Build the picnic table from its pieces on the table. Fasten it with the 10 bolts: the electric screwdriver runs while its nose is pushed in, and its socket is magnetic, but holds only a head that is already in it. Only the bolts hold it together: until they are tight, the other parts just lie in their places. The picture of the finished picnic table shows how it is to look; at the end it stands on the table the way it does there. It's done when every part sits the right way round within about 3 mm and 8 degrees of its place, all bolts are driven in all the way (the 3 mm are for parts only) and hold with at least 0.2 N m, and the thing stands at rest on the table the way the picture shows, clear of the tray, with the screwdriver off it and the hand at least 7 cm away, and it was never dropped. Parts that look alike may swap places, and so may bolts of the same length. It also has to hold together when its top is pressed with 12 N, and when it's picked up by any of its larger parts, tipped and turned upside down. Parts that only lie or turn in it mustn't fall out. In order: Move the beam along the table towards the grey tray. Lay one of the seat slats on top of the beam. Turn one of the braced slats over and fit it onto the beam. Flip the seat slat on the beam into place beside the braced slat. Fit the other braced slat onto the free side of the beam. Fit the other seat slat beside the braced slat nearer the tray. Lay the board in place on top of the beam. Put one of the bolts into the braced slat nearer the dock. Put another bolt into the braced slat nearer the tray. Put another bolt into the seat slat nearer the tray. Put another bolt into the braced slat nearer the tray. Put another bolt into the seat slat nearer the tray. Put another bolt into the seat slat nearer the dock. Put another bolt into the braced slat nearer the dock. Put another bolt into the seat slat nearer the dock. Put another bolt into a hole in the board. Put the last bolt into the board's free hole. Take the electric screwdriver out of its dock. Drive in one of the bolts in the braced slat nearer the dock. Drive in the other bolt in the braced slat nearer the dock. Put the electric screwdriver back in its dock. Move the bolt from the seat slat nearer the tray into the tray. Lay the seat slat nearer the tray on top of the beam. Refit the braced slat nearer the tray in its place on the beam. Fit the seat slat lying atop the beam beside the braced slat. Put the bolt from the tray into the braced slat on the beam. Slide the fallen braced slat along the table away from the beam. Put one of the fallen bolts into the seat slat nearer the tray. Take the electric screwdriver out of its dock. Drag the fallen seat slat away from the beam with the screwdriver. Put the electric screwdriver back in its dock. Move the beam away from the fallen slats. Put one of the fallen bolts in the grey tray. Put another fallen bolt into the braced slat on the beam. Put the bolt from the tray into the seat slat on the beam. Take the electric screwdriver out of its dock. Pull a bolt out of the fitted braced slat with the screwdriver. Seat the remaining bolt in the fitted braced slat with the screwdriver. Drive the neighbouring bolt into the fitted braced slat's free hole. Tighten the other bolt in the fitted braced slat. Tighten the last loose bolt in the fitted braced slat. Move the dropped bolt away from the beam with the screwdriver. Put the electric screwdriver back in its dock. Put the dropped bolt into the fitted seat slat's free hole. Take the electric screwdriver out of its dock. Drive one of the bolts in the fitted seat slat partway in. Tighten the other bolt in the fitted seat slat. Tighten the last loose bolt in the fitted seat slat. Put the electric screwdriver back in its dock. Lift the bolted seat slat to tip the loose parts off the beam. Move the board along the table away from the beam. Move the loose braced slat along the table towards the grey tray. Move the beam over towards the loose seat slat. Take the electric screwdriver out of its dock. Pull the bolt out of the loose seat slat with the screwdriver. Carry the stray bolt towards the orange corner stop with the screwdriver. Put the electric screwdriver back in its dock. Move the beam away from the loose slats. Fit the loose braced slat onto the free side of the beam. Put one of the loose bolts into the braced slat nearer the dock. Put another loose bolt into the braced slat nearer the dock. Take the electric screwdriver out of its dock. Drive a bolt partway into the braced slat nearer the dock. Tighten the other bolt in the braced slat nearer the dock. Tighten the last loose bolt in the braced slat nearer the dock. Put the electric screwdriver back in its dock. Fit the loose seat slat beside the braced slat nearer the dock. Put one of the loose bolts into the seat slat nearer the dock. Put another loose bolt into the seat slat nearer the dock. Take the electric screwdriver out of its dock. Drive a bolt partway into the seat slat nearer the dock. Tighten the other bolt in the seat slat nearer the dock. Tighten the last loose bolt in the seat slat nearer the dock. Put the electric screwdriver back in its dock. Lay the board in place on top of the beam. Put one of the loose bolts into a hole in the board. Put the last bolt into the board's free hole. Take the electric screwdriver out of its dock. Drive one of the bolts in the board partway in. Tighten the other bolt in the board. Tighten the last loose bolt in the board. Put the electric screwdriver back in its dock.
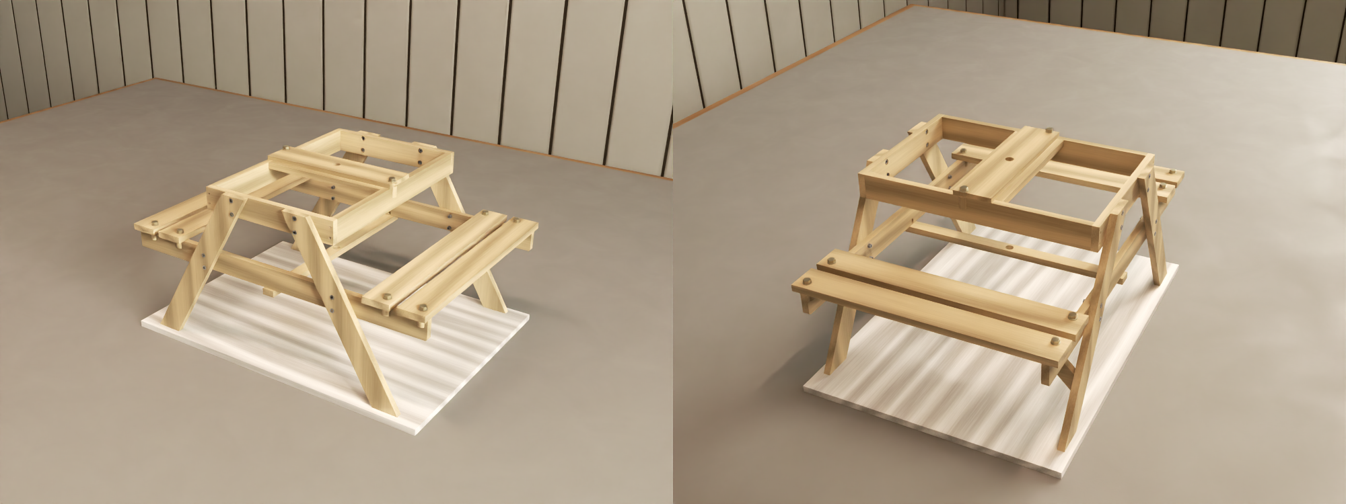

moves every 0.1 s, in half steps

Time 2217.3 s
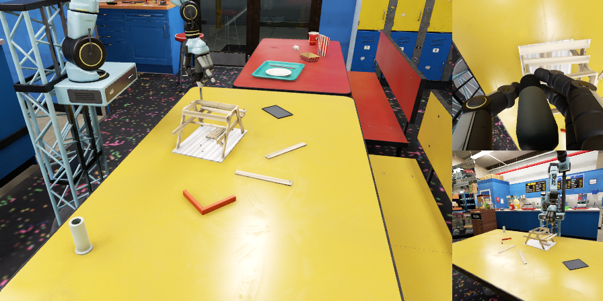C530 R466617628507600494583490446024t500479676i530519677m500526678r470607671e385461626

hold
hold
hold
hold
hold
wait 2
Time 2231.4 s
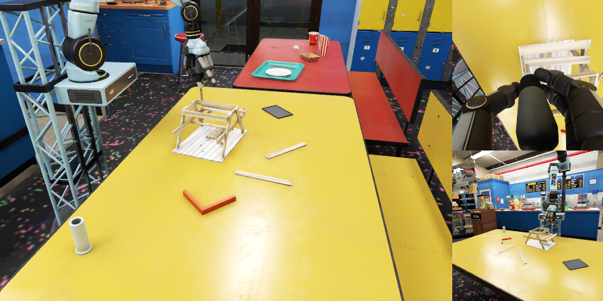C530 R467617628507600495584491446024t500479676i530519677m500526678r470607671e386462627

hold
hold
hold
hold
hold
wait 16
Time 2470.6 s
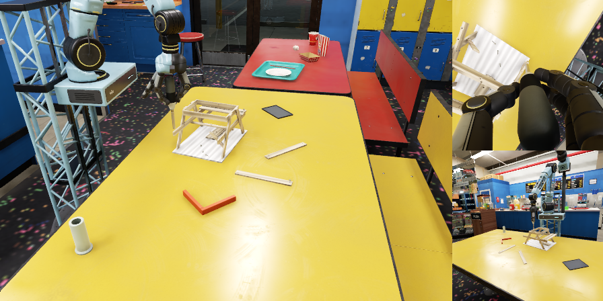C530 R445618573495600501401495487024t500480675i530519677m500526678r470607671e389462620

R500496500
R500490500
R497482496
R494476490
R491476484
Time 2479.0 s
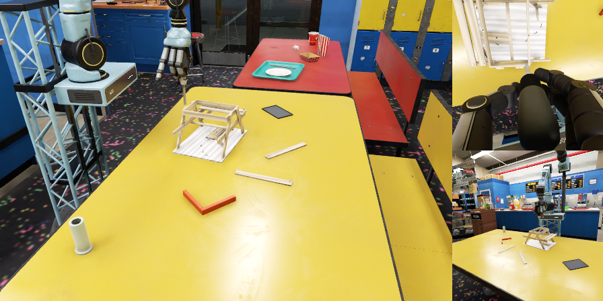C530 R453600593497600495454494411023t500480675i530519677m500526678r470607671e367457608

R528496567503436499500
R526498566501436498500
R524502565501438498500
R525506568501438498500
R525508568500436500500e520506543
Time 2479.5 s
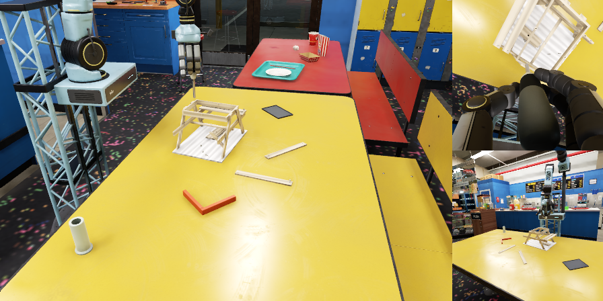C530 R461601614501600494519494402023t500480675i530519677m500526678r470607671e371458615

R526508566500436500500
R526516566501438498500
R525526563503438499500
R523534560503442499500
R524542553501448498500
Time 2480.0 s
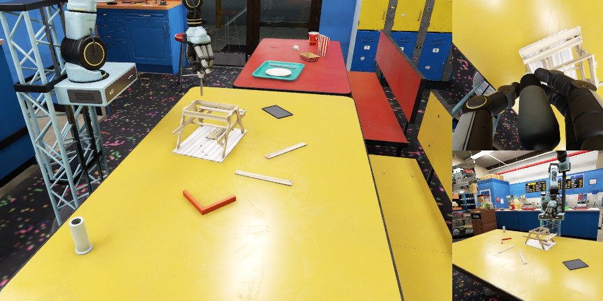C530 R468607632504600496570494429023t500480675i530519677m500526678r470607671e380460628

R516542538501462498500
R510536524501476498500
R505524512501488498500
R501514503
hold
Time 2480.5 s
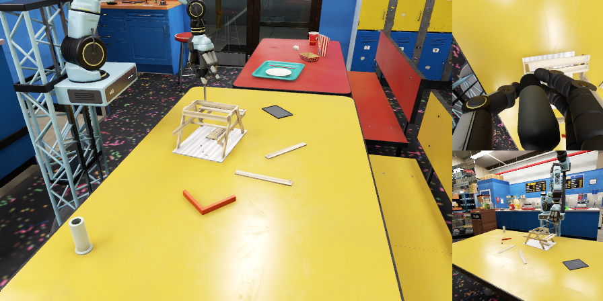C530 R471616638505600496584494446023t500480675i530519677m500526678r470607671e387464635

hold
hold
R500498500
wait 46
R498498499
R498502499
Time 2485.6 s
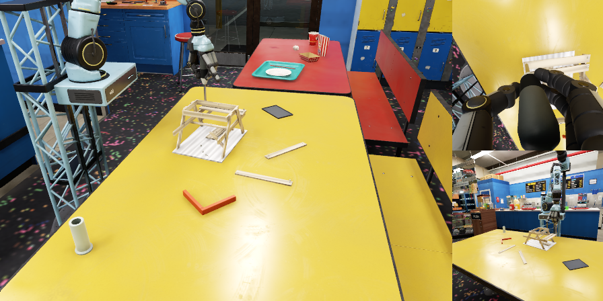C530 R471616638505600497584494445023t500480675i530519677m500526678r470607671e387464635

R500506500
R502510501
R501510498
hold
R498500495
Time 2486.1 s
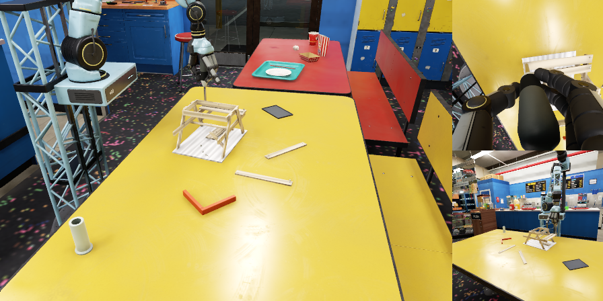C530 R471619638505600497584494445023t500480675i530519677m500526678r470607671e389464636

R498498495
R498498495
R498498495
R497498494
R497498494
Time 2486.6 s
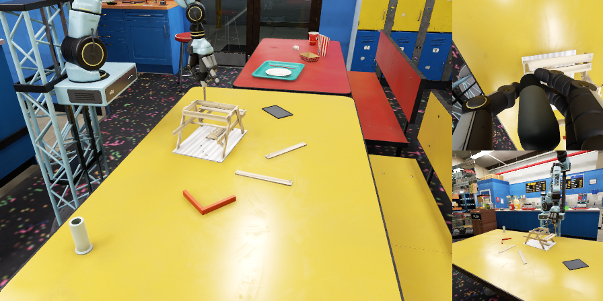C530 R470619636505600497584494445023t500480675i530519677m500526678r470607671e389464636

hold
R499498497
hold
R500496500
R501492503
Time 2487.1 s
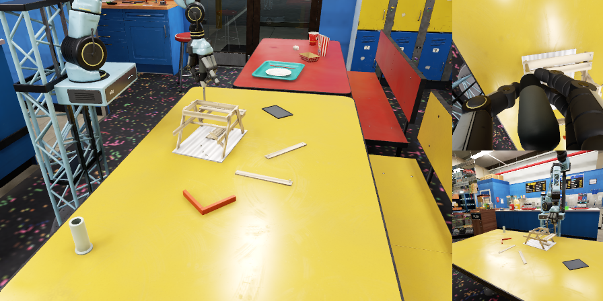C530 R470619636505600497584494445023t500480675i530519677m500526678r470607671e389464635

R501488503
R500484500
R496486491
R492492485
R495496488
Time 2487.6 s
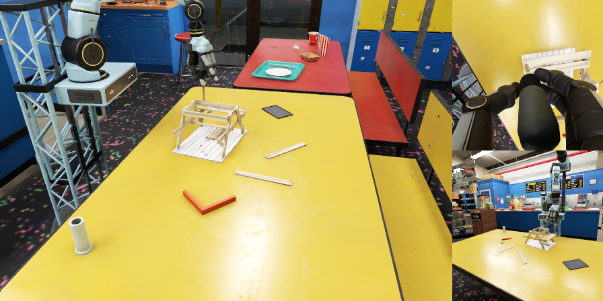C530 R469616634505600497584494445023t500480675i530519677m500526678r470607671e387463633

hold
hold
R498498499
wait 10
R497498501
R490498502
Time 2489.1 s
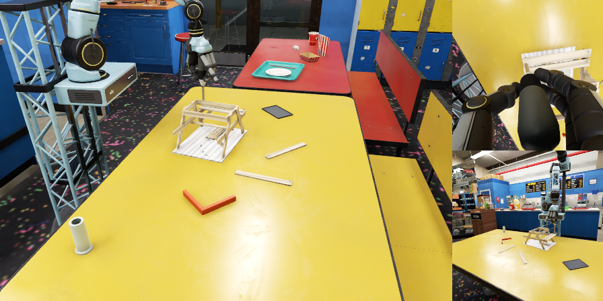C530 R469616634505600497584494445023t500480675i530519677m500526678r470607671e386463633

R486498504
R486498506
R488498505
hold
hold
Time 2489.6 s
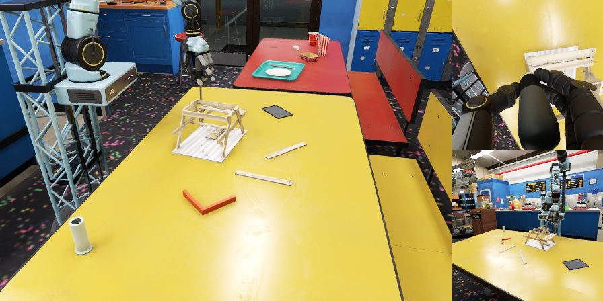C530 R466617635505600497584494445023t500480675i530519677m500526678r470607671e384462632

hold
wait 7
R500496500
R501498503
R502502501
R500508500
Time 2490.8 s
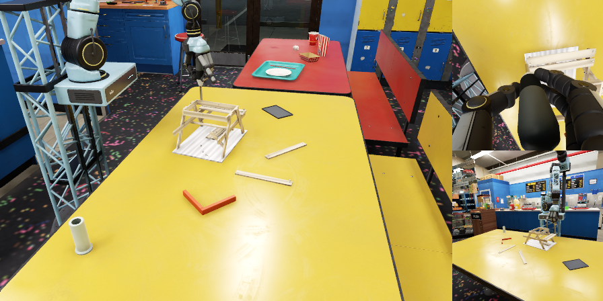C530 R466617635505600497584494445023t500480675i530519677m500526678r470607671e385462632

R498510499
R500508500
hold
R504498500
R505496498
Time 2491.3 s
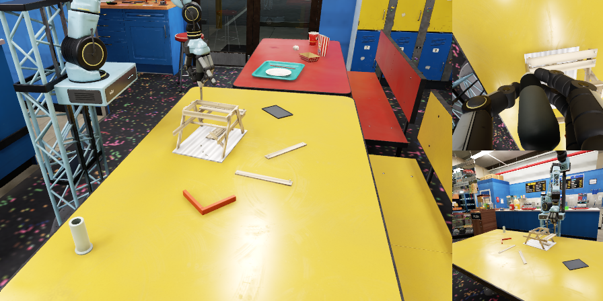C530 R467619635505600497584494445023t500480675i530519677m500526678r470607671e386463633

R506498497
R505498496
R504498497
hold
hold
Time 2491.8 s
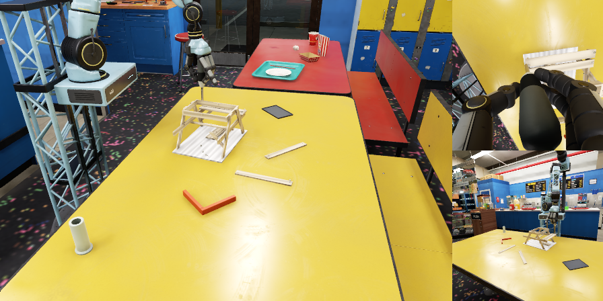C530 R468619635505600497584494445023t500480675i530519677m500526678r470607671e387463634

R496496498
R496494500
R498488499
R503484499
R511486497
